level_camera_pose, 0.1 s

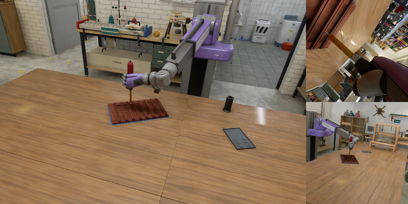R -131 487 1034, -60 10 80, -77 20 -60, 0, tips 36 64 103, 19 32 74, 5 29 74, -9 26 68, -20 28 66. Base. Camera 663, 3 52 86, 100 -5 0
R467622508440510580423520440000t500500500i500500500m500500500r500500500l500500500 B500500500

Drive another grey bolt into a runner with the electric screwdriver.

R460624518453510588414519452000t498502499i501500496r500500498l502501486
